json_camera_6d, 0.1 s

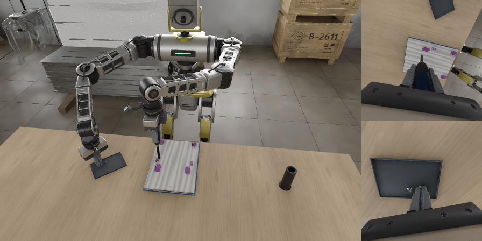R -377 195 1066, 3 78 63, -70 46 -54, 2. L -93 60 880, 3 77 63, 13 -63 76, 31. Base. Camera 1590, -3 -77 -63
{"right": {"position": [-0.377, 0.195, 1.066], "rotation": [0.711, 0.427, -0.559, -0.703, 0.463, -0.540], "gripper": 0.002}, "left": {"position": [-0.093, 0.060, 0.880], "rotation": [-0.991, -0.058, 0.119, 0.129, -0.632, 0.764], "gripper": 0.031}, "base": [0.000, 0.000, 0.000]}

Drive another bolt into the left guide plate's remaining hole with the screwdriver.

{"right": {"position": [-0.377, 0.196, 1.067], "rotation": [0.710, 0.428, -0.559, -0.703, 0.462, -0.540], "gripper": 0.005}, "left": {"position": [-0.093, 0.059, 0.879], "rotation": [-0.991, -0.058, 0.119, 0.129, -0.632, 0.764], "gripper": 0.000}, "base": [0.000, 0.000, 0.000]}
